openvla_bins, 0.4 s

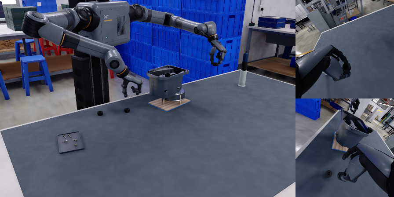R -78 -23 1358, -9 85 51, 93 -11 34, 29, tips 17 15 123, 26 78 125, 6 44 75, -13 40 67. L 411 -215 1644, -19 95 26, -80 -30 52, 12, tips 17 -27 123, 25 -65 124, 6 -45 64, -14 -43 56. Base. Camera 613, 0 -92 -39

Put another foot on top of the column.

110 168 157 130 100 115 78 128 128 128 128 128 128 128 128 128 128 128 128 80 127 67 126 157 139 0 128 128 128 128 128 128 128 128 128 128 128 128 128 128 128
